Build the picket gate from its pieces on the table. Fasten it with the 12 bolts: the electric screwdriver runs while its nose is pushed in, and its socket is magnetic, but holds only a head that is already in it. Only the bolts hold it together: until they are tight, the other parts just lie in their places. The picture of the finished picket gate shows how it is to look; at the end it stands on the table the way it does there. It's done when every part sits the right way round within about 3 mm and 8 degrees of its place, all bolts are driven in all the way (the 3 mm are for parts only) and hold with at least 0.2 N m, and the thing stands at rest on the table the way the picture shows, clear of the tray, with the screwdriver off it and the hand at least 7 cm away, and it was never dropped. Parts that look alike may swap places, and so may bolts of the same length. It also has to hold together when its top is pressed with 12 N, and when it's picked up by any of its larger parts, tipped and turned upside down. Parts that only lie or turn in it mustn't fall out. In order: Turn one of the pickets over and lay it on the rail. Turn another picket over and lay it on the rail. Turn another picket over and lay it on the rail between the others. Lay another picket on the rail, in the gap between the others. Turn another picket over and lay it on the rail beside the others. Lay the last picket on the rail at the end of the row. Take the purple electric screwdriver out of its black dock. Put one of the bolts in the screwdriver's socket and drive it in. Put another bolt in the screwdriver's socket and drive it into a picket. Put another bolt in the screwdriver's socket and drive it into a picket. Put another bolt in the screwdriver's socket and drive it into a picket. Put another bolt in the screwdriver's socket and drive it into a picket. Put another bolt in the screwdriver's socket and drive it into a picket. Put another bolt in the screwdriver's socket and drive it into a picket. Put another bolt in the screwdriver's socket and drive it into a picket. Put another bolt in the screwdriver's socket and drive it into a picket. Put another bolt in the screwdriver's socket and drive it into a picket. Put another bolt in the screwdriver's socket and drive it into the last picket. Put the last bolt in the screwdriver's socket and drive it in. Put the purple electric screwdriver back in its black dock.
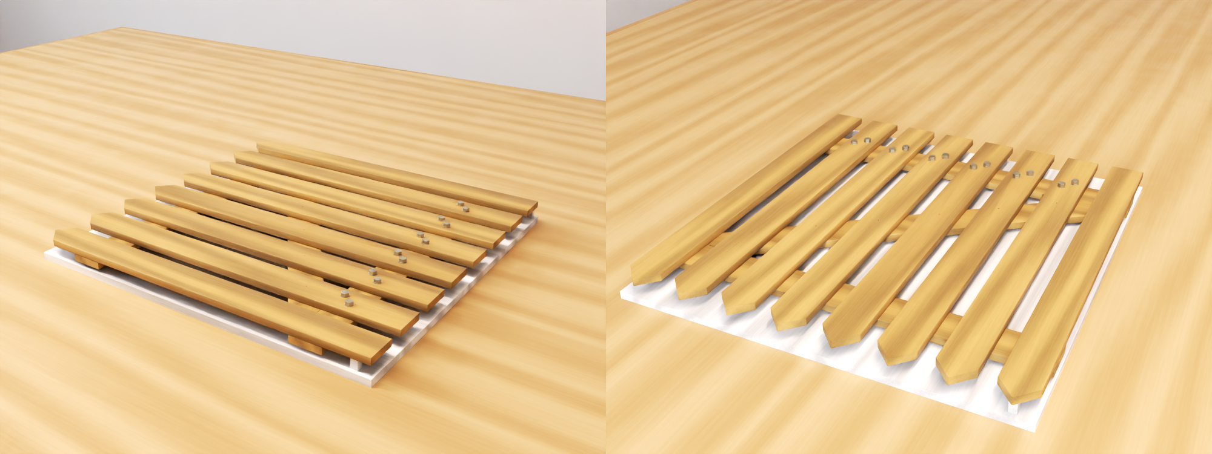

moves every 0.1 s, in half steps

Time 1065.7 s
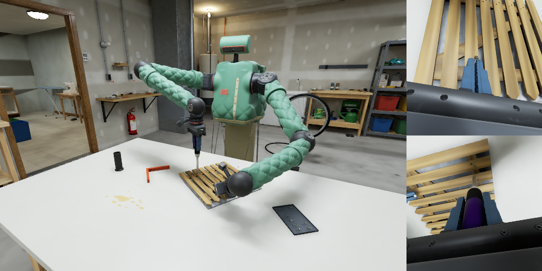C518 R495597482500600500451500587030e413498570 L521627441472558577594498535002e630586485

L515456519502494502500
R501490504 L529454529505490505500
R508482503 L546454540509484508500
R518472503 L558460551512480510500
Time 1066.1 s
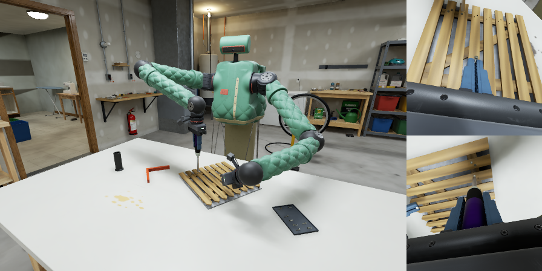C518 R496595482500600500451500587030e413498570 L528618448463554576590500544002e643586488

R533462506 L567462560514476513500
R551454509 L568466563516476515500
R569448510500502500500 L570472563516476515500
R583446512 L572476565516476513500e612502556
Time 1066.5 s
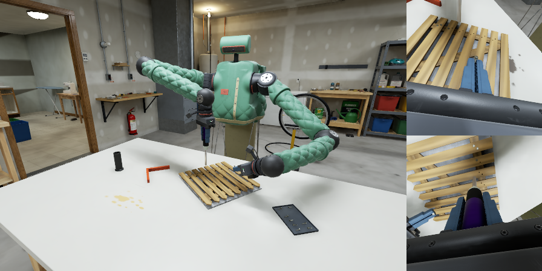C518 R508585483500600500452500588030e418493567 L543612461445542572581504559002e669589499

R591446512500502500500 L573480568516476513500
R593450512e558478457 L572486565516476515500
R596454511 L574492566518476515500
R598458511498502500500 L576496566518476515500
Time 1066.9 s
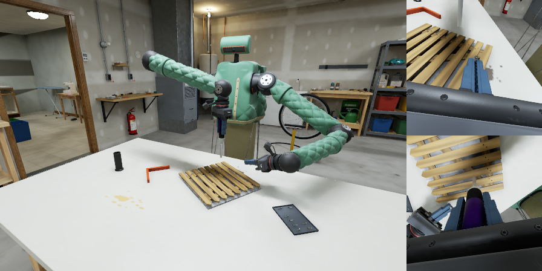C518 R526577485500600500453500588030e429486559 L557610473431530566570504571002e695585513

R595466513 L573502561518478513500e592464567
R593470512500502500500 L571506559516480513500e584440551
R597472513 L569510557516480513500
R603476514 L566512554516482513500
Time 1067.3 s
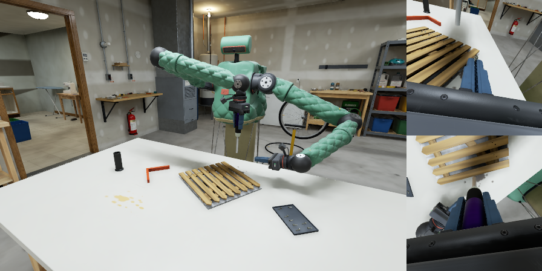C518 R550570488499600500454500589030e442483551 L574612487418513556556500583002e715572527

R603484514e583500456 L553510546512486510500
R603490512500502498500 L539508533509488508500
R595498513 L521504520
R581504510 L508500510502498502500
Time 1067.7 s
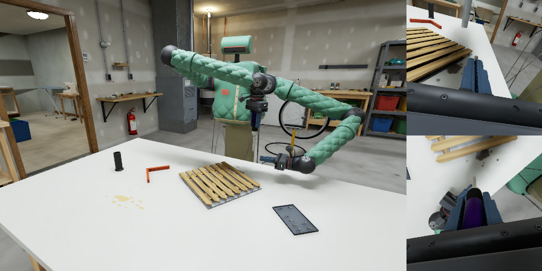C518 R571570490500600500455500589030e458482544 L581614493414506550550498586002e724565533

R561510509498500500500
R541510507
R521508508
R505506505
